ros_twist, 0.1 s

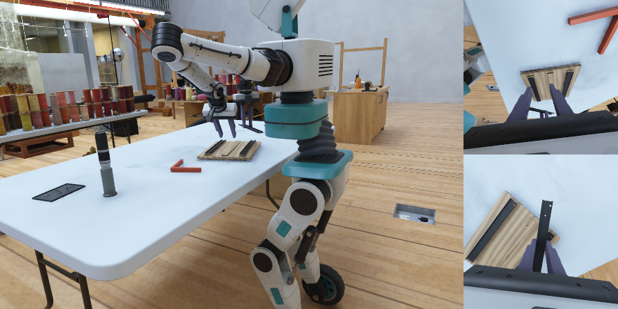R 411 -255 118, -1 -1 -100, -63 -77 1, 24. L 322 69 142, 20 -61 -77, 95 31 0, 46. Base. Camera -401 1152 409, 53 -81 -26, -84 -53 -5

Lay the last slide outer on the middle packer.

right_twist: {linear: {x: 0.016, y: 0.183, z: 0.025}, angular: {x: -0.03, y: 0.00, z: -1.29}}
right_gripper: {position: 0.012}
left_twist: {linear: {x: 0.000, y: 0.000, z: 0.000}, angular: {x: 0.00, y: 0.00, z: 0.00}}
left_gripper: {position: 0.046}
cmd_vel: {linear: {x: 0.000, y: 0.000}, angular: {z: 0.00}}
